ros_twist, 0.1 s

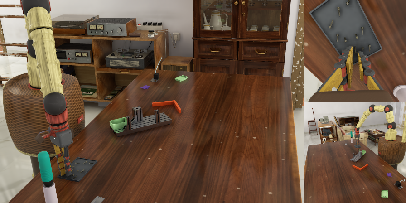R 374 -471 28, 3 -1 -100, 84 -55 3, 11. Base. Camera 1052 -1520 809, -27 88 -39, 96 27 -4

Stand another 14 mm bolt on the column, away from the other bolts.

twist: {linear: {x: -0.007, y: -0.001, z: -0.017}, angular: {x: 0.00, y: 0.00, z: 0.00}}
gripper: {position: 0.011}
cmd_vel: {linear: {x: 0.000, y: 0.000}, angular: {z: 0.00}}
